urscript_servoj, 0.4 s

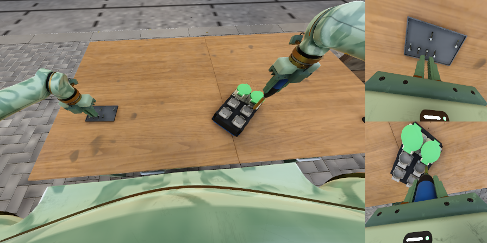R joints 87 74 -79 113 122 -110 74, 432 -377 203, 2 0 -100, 0 -100 0, 36. L joints 69 62 -80 88 -129 87 -1, 484 404 46, 0 0 -100, -4 -100 0, 10. Torso joints 306. Base. Camera 142 -6 561, 45 -4 -89, -9 -100 0
servoj([1.5181, 1.2939, -1.3798, 1.9750, 2.1231, -1.9146, 1.2967]) # right
rq_move(171) # right
servoj([1.2047, 1.0746, -1.4009, 1.5297, -2.2429, 1.5208, -0.0122]) # left
rq_move(233) # left
set_torso([0.306])
set_base([0.000, 0.000, 0.0000])

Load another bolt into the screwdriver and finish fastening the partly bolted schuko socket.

servoj([1.5044, 1.2912, -1.3819, 1.9714, 2.1059, -1.8987, 1.2870]) # right
rq_move(194) # right
rq_move(232) # left
